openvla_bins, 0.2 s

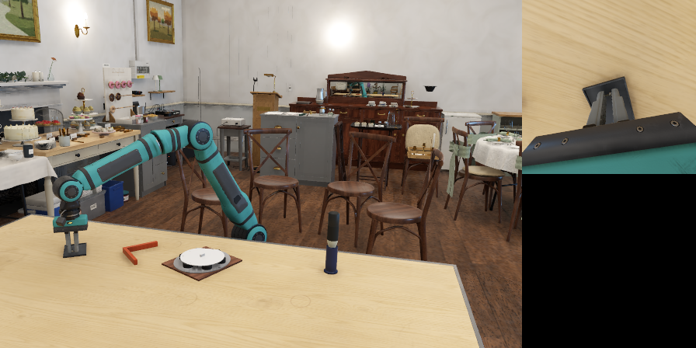R -683 271 1635, -1 97 23, -96 5 -27, 12. Base. Camera 671, 2 -97 -23

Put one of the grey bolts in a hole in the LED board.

128 127 128 128 99 122 25 128 128 128
